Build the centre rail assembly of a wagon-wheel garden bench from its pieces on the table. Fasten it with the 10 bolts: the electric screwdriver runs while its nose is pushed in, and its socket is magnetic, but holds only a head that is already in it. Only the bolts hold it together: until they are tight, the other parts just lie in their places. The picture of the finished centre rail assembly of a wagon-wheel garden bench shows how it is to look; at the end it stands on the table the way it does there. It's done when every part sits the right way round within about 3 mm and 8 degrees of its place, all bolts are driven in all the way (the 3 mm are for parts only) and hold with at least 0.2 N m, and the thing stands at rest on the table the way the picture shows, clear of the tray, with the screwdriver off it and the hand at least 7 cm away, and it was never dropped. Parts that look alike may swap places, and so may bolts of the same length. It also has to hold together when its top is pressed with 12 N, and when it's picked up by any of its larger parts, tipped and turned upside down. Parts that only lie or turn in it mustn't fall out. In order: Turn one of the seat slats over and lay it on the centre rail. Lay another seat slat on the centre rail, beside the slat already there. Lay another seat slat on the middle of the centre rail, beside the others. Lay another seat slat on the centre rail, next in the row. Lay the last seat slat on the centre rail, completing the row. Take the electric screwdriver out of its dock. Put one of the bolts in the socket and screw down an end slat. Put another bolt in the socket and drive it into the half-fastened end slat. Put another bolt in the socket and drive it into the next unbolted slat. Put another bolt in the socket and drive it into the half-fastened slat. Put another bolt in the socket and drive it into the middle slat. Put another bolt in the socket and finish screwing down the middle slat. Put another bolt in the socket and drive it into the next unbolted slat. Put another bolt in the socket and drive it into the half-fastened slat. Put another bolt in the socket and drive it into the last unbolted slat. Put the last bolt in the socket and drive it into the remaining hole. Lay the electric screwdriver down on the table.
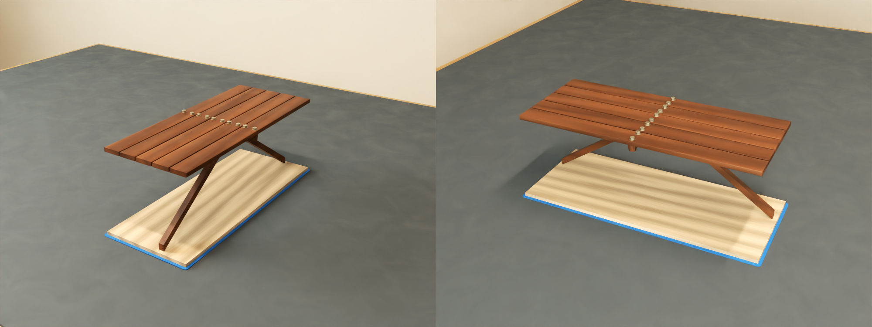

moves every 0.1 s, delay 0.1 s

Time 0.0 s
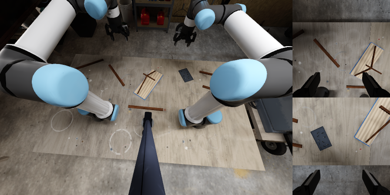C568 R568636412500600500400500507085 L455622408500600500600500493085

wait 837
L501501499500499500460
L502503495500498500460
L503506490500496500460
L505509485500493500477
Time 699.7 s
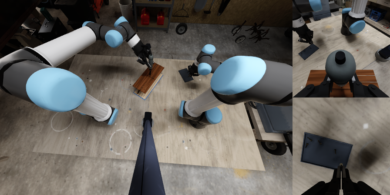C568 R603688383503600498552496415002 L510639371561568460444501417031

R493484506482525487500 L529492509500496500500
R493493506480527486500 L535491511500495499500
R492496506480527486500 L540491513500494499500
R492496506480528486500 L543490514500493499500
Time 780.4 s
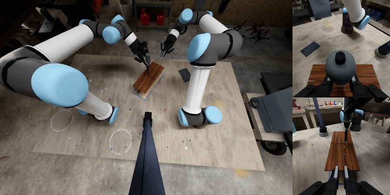C568 R536660413451550428417500556010 L503640376561568459444501417031

hold
hold
hold
hold
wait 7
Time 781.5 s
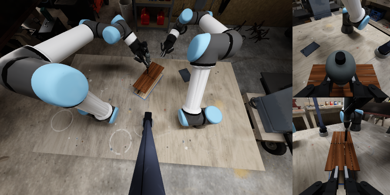C568 R536660413451550428417500556010 L503640376561568459444501417031

hold
hold
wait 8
R499502499 L500500499
R497504496 L498502497
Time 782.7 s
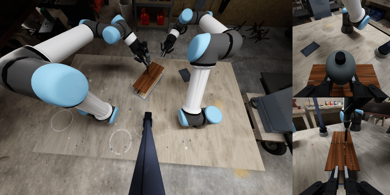C568 R536660413451550428417500556010 L503640376561568459444501417031

R494507492 L498503496
R491510487 L498503498
R489513483 L499502499
R487514480 L500502500
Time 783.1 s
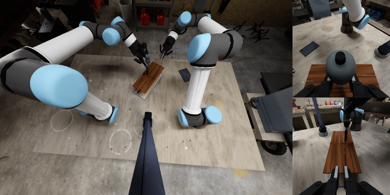C568 R533663409451549428417500556010 L503641374561568459444501417031

R486516479 L500502500
R487515481 L500502500
R489514483
R491513487
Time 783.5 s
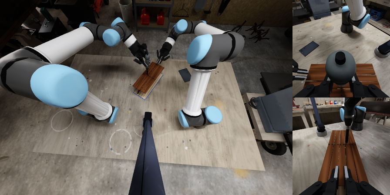C568 R527670401451549428417500556010 L503642374561568459444501417031

R494510491 L500500500
R497507495
R499505498
R500504499
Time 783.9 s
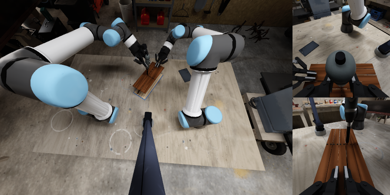C568 R525674396451549428417500556010 L503643374561568459444501417031

R500503500
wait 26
L500500500
L500502500
L500504501
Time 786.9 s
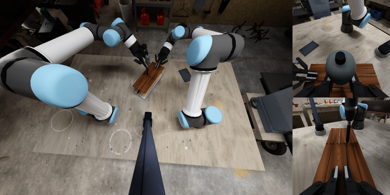C568 R525675396451549428417500556010 L503643374561568459444501417031

L500504501
L500504500
L500504500
L500503500
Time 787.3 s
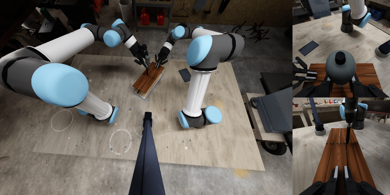C568 R525675396451549428417500556010 L503644374561568459444501417031

L500503500
hold
hold
L500503500
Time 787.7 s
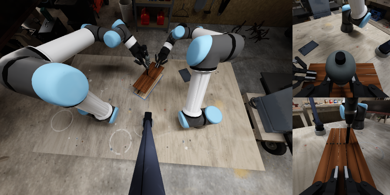C568 R525675396451549428417500556010 L503645374561568459444501417031

hold
hold
L500503500
hold
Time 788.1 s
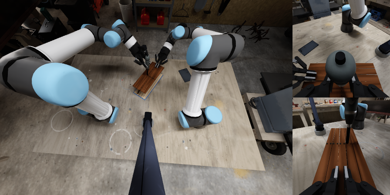C568 R525675396451549428417500556010 L503645374561568459444501417031

hold
L500503500
hold
hold
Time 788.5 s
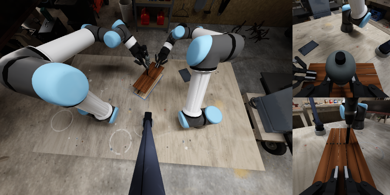C568 R525675396451549428417500556010 L503645374561568459444501417031

L500503500
hold
hold
L500503500
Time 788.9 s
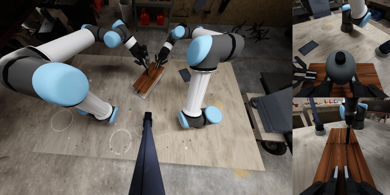C568 R525675396451549428417500556010 L503645375561568459444501417031

hold
hold
hold
L500503500
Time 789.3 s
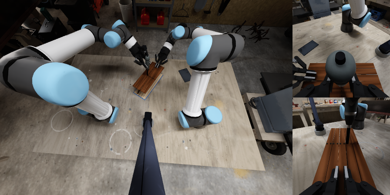C568 R525675396451549428417500556010 L503645375561568459444501417031

hold
hold
L500503500
hold
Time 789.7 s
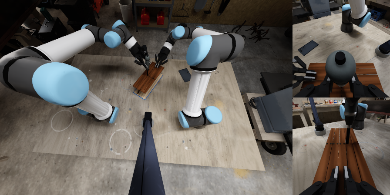C568 R525675396451549428417500556010 L503646375561568459444501417031

hold
hold
L500503500
hold
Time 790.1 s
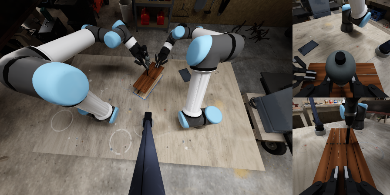C568 R525675396451549428417500556010 L503646375561568459444501417031

hold
L500503500
hold
hold
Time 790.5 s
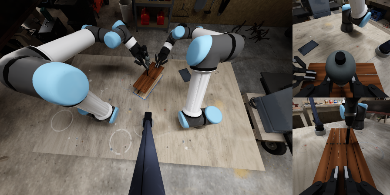C568 R525675396451549428417500556010 L503646375561568459444500417031

hold
hold
L500503500
hold
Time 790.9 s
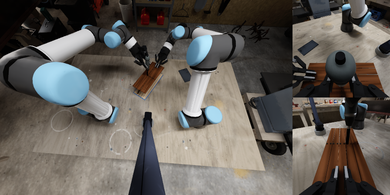C568 R525675396451549428417500556010 L503646375561568459444500417031

hold
hold
L500503500501501500500
hold
